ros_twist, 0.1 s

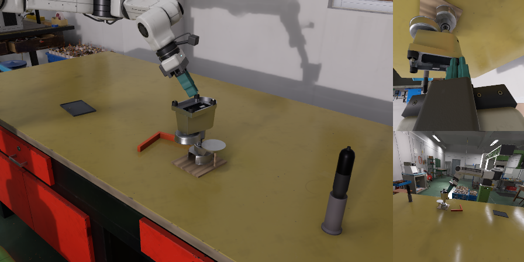R 661 -565 975, 29 -43 -86, 83 56 0, 6. Base. Camera -122 -1290 1346, 67 61 -43, 67 -74 2

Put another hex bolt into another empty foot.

twist: {linear: {x: 0.000, y: 0.000, z: 0.000}, angular: {x: 0.00, y: 0.00, z: 0.00}}
gripper: {position: 0.021}
cmd_vel: {linear: {x: 0.000, y: 0.000}, angular: {z: 0.00}}
